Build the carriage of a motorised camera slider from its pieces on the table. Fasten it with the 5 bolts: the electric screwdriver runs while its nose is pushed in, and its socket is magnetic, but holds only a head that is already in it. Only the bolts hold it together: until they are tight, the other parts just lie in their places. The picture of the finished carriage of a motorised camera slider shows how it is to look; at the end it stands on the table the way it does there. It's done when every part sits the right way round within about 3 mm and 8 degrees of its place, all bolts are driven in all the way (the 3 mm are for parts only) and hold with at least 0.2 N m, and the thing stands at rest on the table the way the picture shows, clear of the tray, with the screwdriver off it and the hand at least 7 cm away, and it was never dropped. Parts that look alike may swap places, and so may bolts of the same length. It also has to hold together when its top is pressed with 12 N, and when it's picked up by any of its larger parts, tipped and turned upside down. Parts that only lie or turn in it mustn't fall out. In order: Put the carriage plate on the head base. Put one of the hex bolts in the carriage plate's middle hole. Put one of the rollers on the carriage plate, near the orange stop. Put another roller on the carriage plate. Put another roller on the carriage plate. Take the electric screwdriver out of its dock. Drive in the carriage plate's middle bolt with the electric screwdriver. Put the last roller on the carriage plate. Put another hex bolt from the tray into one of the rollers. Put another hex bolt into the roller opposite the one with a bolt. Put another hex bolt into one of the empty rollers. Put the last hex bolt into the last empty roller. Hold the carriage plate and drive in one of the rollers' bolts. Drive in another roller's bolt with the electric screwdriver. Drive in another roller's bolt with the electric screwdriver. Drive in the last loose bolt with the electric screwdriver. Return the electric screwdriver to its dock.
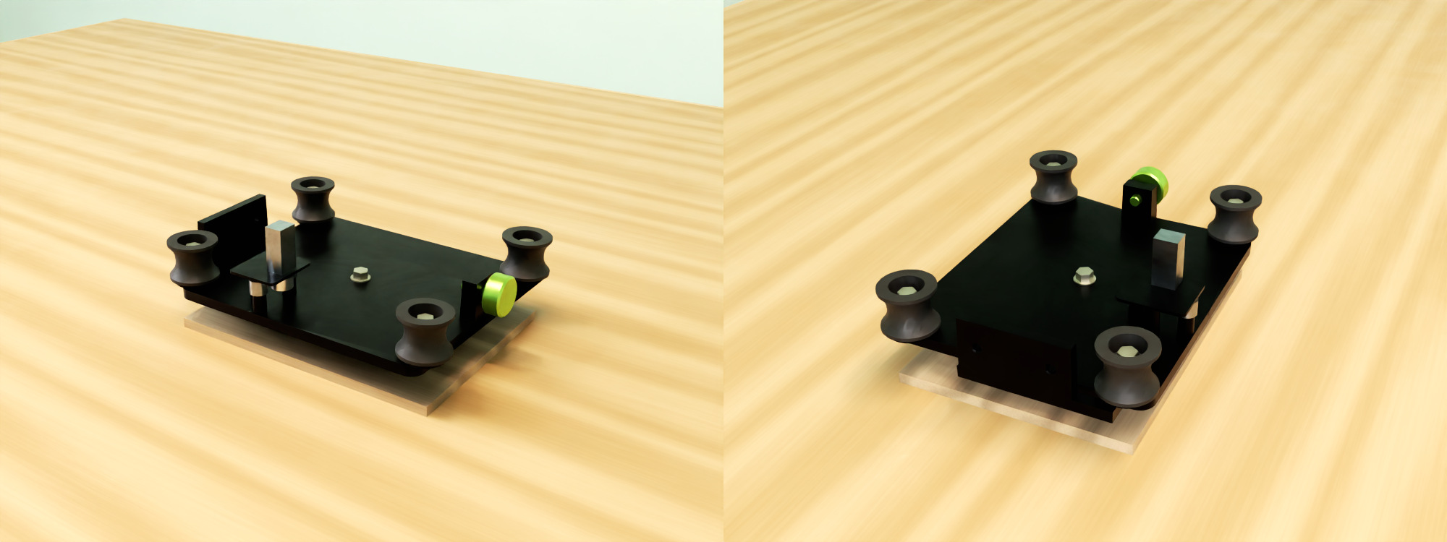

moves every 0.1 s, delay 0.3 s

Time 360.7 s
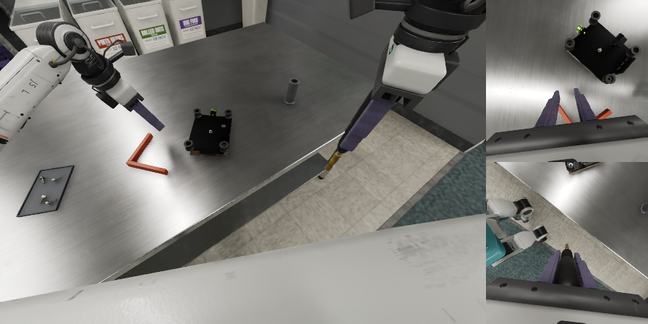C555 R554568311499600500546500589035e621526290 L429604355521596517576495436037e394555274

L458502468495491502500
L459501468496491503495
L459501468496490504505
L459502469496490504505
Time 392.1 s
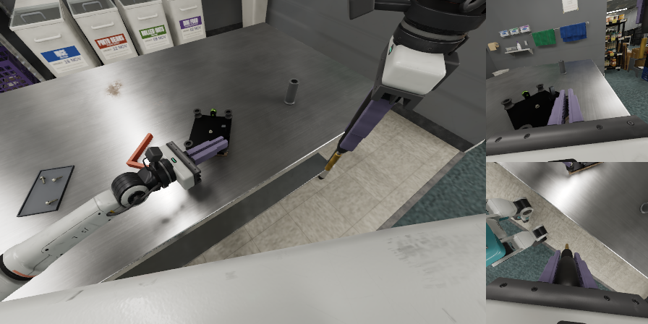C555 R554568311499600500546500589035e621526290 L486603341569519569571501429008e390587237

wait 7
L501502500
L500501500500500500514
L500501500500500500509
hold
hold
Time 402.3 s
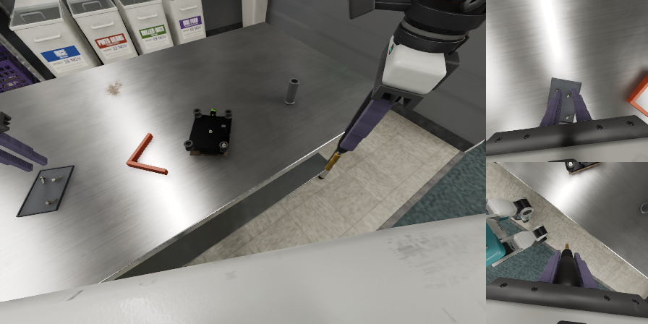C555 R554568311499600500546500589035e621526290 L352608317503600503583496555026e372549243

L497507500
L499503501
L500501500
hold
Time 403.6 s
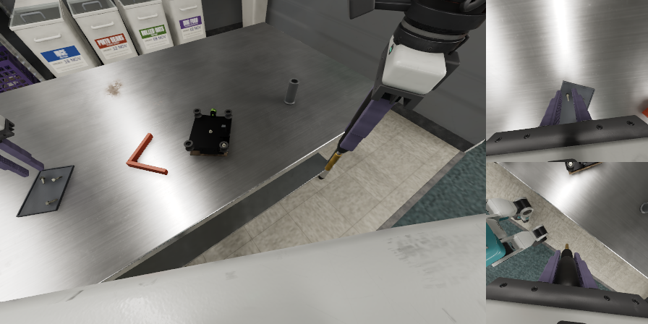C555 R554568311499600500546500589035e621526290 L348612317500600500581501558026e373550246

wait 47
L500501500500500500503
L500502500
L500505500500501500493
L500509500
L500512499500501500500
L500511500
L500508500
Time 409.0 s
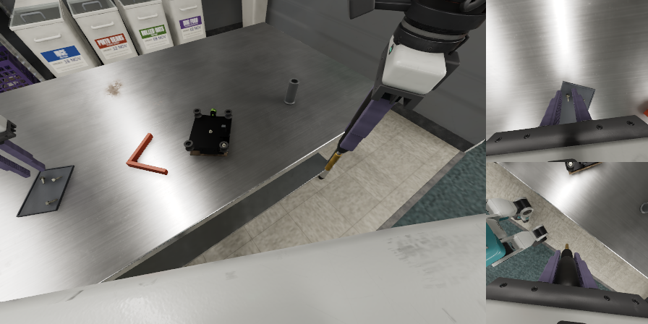C555 R554568311499600500546500589035e621526290 L348614317500600500582501557028e373550246

L500506500
hold
L500502500
hold
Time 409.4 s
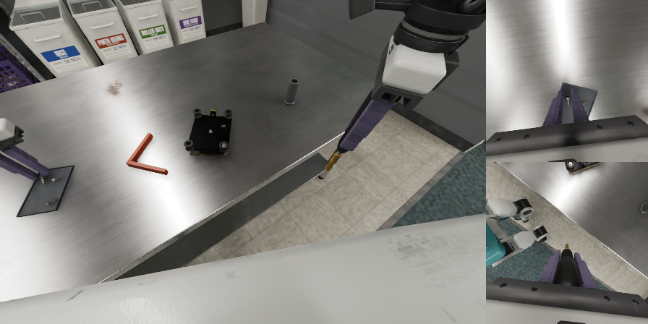C555 R554568311499600500546500589035e621526290 L348618317500600500582501557019e373552246

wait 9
L499500501
hold
hold
hold
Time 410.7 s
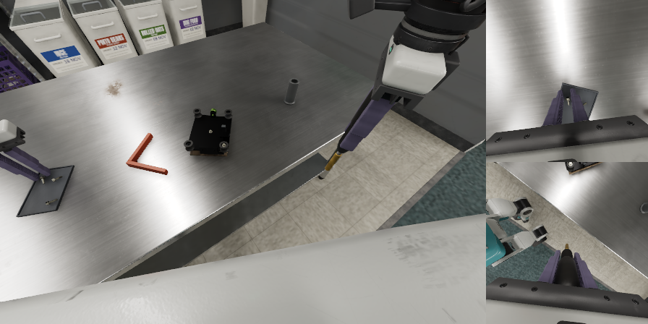C555 R554568311499600500546500589035e621526290 L348619317500600500582501557019e373552246

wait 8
L500500500500500500481
hold
hold
hold
hold
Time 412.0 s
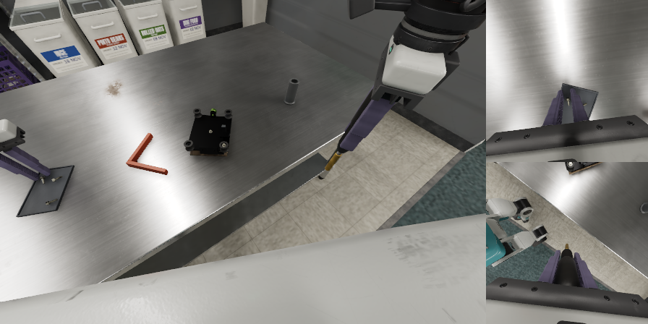C555 R554568311499600500546500589035e621526290 L348619317500600500582501557019e373552246

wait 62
L500499500
L500498500
L501493500
L503487501501502499500
L511483506503505497500
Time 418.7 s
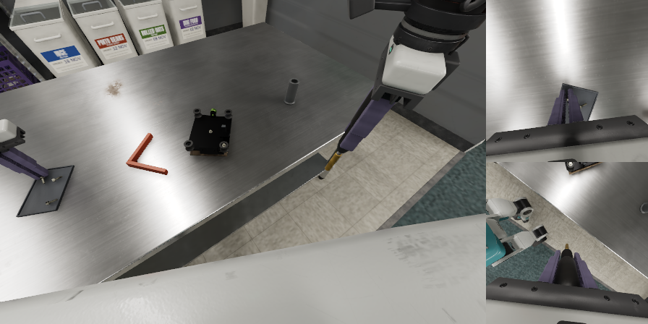C555 R554568311499600500546500589035e621526290 L348619317500600500582501557008e373552246

L520483512505509494500
L531486520508513491500
L539489526511517489500
L545492528513520488500
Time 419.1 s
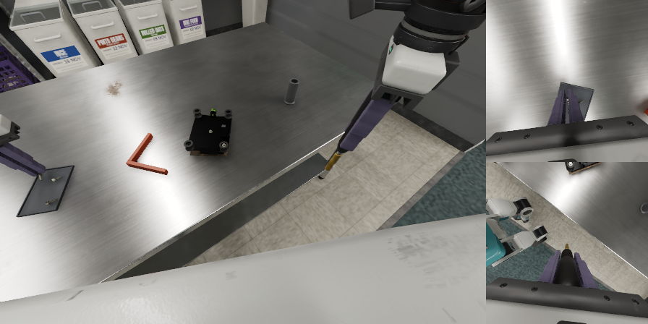C555 R554568311499600500546500589035e621526290 L350614318501600502584498554008e373551245

L547493529515521487500
L548493528516520488500
L547492528517519489500
L548491528519518490500
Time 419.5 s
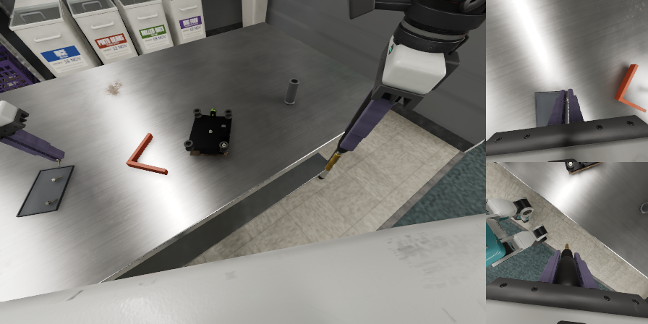C555 R554568311499600500546500589035e621526290 L369608331521596517593475526008e374553247

L548491528520518490500
L547491528520517491500
L546491528521516492500
L546491528522515493500
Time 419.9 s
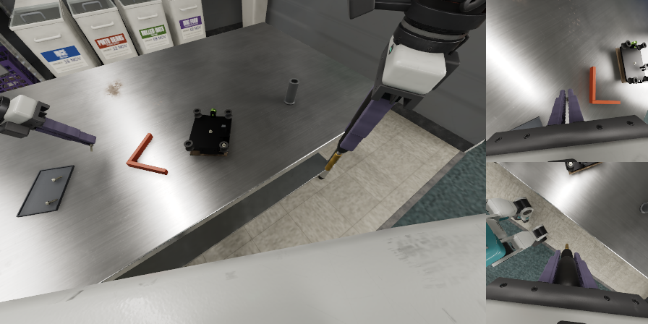C555 R554568311499600500546500589035e621526290 L387605342540587530592460494008e376557248

L546491527523514493500
L545490527524513493500
L545489528525512494500
L545489527525510495500
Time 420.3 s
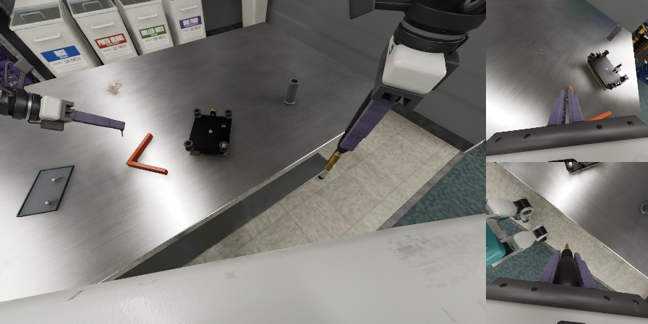C555 R554568311499600500546500589035e621526290 L408601355558569543581458459008e380563252

L545489526526509496500
L542490526526508496500
L539491524524507496500
L531495519519505497500
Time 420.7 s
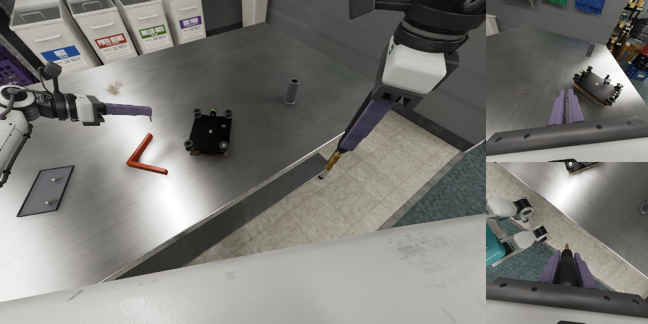C555 R554568311499600500546500589035e621526290 L428596367572546552567472431008e389572257

L521499512513503498500
L511500506507501499500
L505501502503500500500
hold
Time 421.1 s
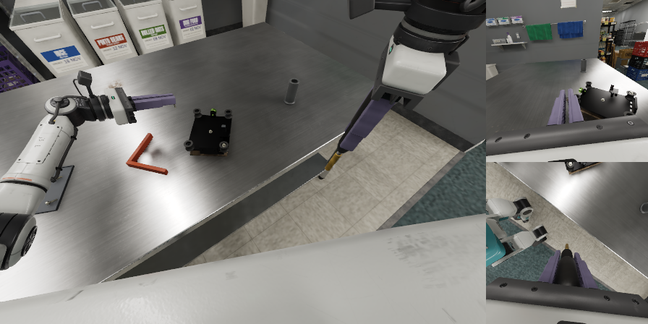C555 R554568311499600500546500589035e621526290 L444593377580523556558495419008e401578265

hold
hold
hold
hold
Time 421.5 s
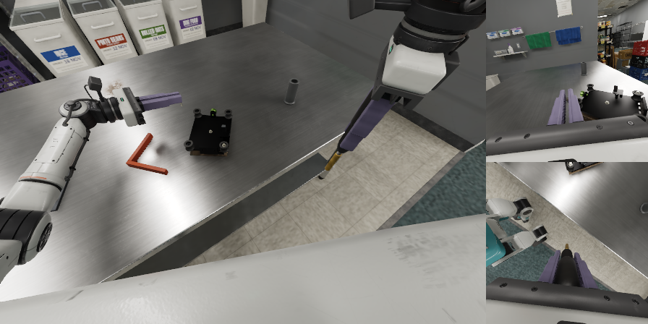C555 R554568311499600500546500589035e621526290 L447593379580519557558500418008e404580266

L500500500
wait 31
L502500500
L505501500
L511503499
L516504499
L520504499
L520505499
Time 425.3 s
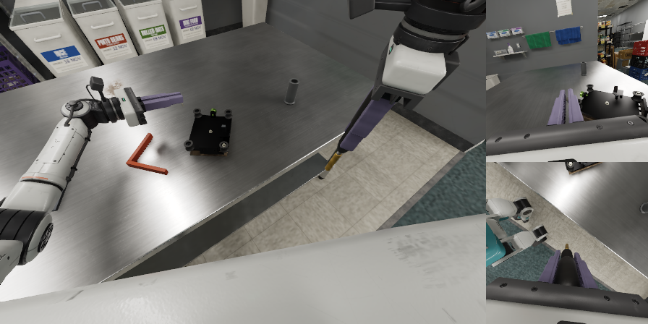C555 R554568311499600500546500589035e621526290 L449593379580519557558500418008e404580266

L517506499
L511507500
L506508500
L502508500
